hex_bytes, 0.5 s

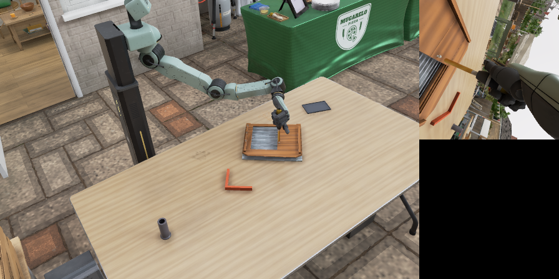R 197 1148 1486, -69 34 -64, 69 2 -72, 0, tips 78 115 95, 28 41 89, 7 38 73, -15 38 68. Base. Camera 1331, -6 63 78, 100 10 0

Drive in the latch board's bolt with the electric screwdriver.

87380A7ED80A7E17E3FEB800800800800800800800800800800800800800800800
